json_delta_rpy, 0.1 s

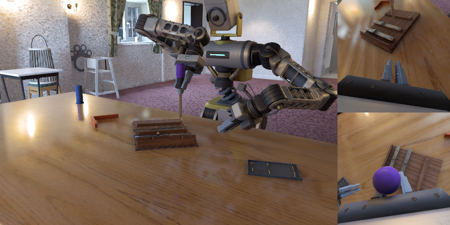R 425 14 967, 50 -9 -86, -19 -98 -1, 29. L 457 216 842, -1 -77 -64, -90 28 -33, 10. Base. Camera 1312 636 1151, -77 -59 -26, -61 79 0

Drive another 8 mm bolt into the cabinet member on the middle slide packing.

{"right": {"position": {"x": 2.6, "y": -7.3, "z": -7.0}, "grip": 0.00}, "left": {"position": {"x": 9.7, "y": 19.2, "z": -2.4}, "rotation": {"roll": 5.2, "pitch": -2.7, "yaw": -3.5}}}
